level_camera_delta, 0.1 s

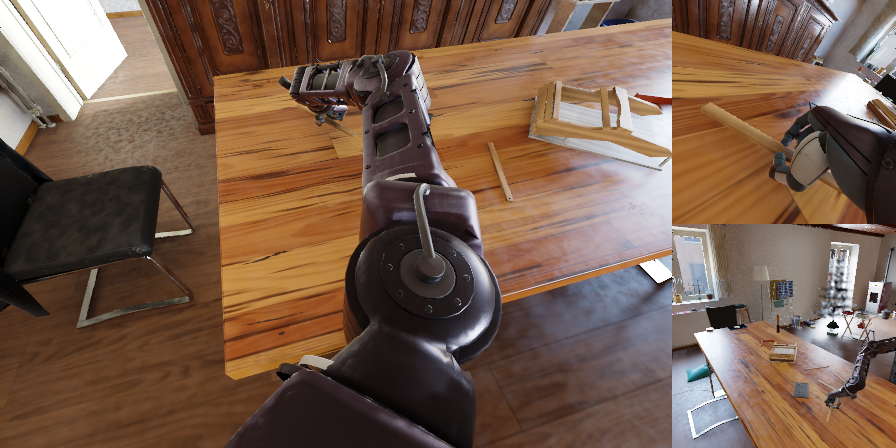R -26 477 708, -13 97 22, 68 -7 73, 4, tips 15 26 90, 16 49 91, 6 38 53, -9 36 47, -18 35 43. Base. Head -64 53. Camera 515, 0 80 60, 100 0 0

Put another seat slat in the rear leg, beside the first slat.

R501475501500500500496t501507497i501494497m500500500r500500500l500500500 B500500500
